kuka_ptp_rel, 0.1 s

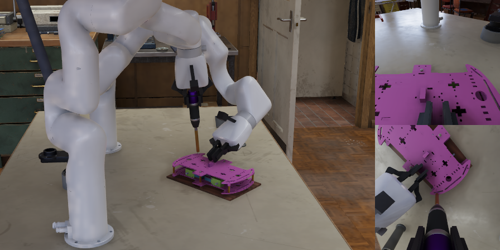R joints 37 2 17 114 0 54 144, 367 89 246, 9 14 -99, -100 1 -9, 31. L joints 11 40 5 100 45 87 -146, 435 47 73, -67 -58 -46, -66 75 0, 12. Camera 208 -1636 709, 8 95 -30, 100 -8 0

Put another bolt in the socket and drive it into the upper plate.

R: GRIP(19.1)
